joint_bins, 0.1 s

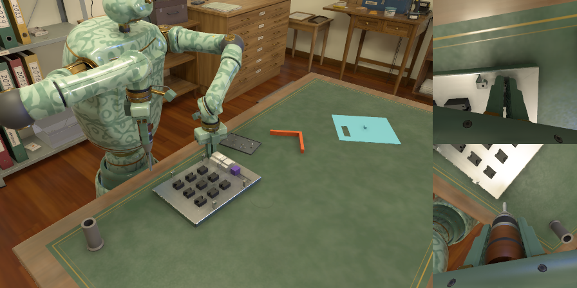R joints 134 67 -101 132 -109 117 -10, 378 -275 249, 0 0 -100, 57 -82 1, 38. L joints 108 5 -116 95 -108 76 -151, 453 -17 33, 0 0 -100, 60 80 0, 6. Torso joints 231. Base. Camera 930 -903 775, -38 73 -57, 89 45 -1

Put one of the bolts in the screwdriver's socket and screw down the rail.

128 128 128 128 128 128 128 64 128 128 128 128 128 128 128 15 128 128 128 128
